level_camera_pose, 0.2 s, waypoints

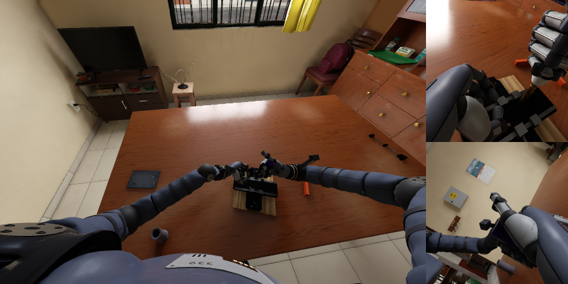R 182 482 246, -73 -24 -64, -64 -6 76, 0, tips 63 98 77, 21 34 77, 5 31 70, -11 30 66, -28 38 71. L 165 621 297, 72 61 -33, -41 -1 -91, 3, tips 18 -34 106, 18 -60 108, 7 -44 74, -10 -40 66, -21 -39 60. Base. Head 9 50. Camera 692, 0 77 64, 100 0 0
R546620311427476436436494576000t500500500i500500500m500500500r500500500l500500500 L541655324572561467459499409003t500500500i500500500m500500500r500500500l500500500 B500500500 E500500

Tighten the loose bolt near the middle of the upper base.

R546622311427475436436494576000t501497502i500501495m500502494r500502496l500500497 Li500501500r500499500l500500499
